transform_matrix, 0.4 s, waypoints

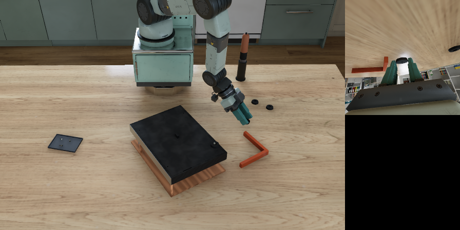R 302 338 42, 35 59 -72, -86 51 0, 31. Camera 1460 63 1033, -77 -1 -64, -1 100 -1
matrix: -0.373 -0.858 0.354 0.302 -0.620 0.514 0.592 0.338 -0.690 0.001 -0.724 0.042; gripper: 0.031

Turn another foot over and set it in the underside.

matrix: -0.548 -0.774 0.317 0.362 -0.673 0.633 0.383 0.328 -0.497 -0.004 -0.868 0.070; gripper: 0.029
